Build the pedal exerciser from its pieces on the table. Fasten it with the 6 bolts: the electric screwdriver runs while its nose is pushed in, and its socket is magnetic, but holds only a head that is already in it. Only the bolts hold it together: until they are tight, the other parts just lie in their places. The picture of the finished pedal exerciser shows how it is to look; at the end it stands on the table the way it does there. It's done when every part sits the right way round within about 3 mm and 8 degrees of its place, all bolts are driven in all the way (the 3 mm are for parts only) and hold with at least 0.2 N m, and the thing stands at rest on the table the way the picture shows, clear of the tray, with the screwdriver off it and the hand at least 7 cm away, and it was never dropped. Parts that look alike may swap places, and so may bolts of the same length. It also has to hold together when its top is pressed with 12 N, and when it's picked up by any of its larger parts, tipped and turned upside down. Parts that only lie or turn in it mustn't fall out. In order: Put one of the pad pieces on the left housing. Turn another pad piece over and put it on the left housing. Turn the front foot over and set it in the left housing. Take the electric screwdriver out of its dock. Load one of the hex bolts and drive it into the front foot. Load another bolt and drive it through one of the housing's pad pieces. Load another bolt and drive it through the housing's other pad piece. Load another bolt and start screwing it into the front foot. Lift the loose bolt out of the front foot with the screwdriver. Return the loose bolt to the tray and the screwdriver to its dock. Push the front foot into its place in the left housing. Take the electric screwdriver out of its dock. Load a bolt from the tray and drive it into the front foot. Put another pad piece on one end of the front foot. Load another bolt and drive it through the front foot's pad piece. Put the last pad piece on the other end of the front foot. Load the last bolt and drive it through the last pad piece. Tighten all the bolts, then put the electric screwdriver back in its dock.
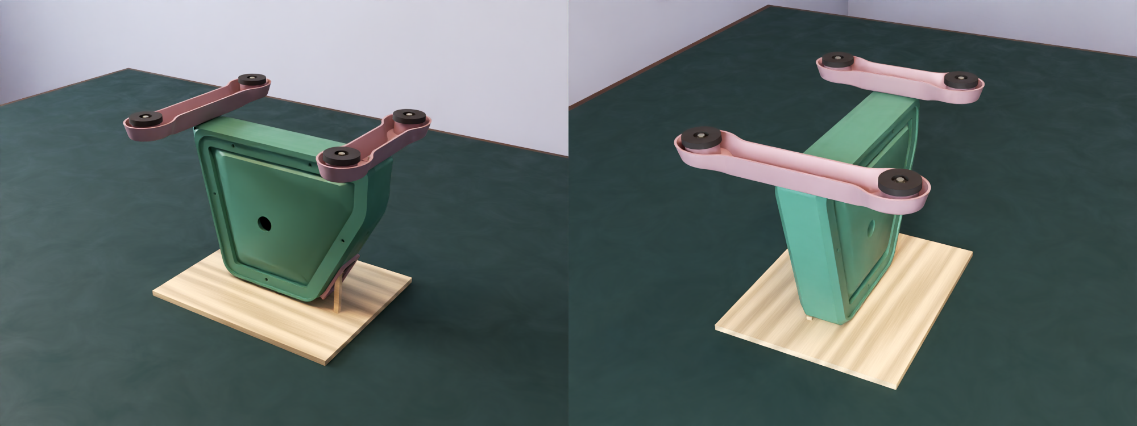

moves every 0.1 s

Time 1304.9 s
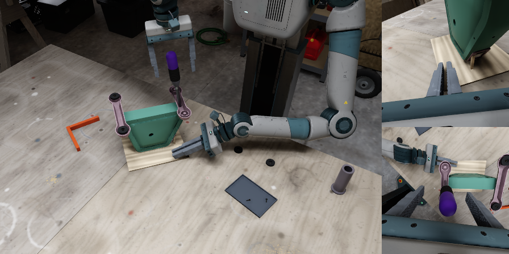C544 R490660481509600500402509484104e428604544 L486738462412546489488501599008e630707475

hold
hold
hold
hold
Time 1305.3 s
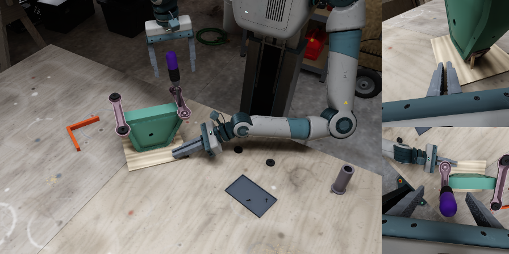C544 R490660481509600500402509484104e428604544 L486738462412546489488501599008e630707475

hold
hold
hold
hold
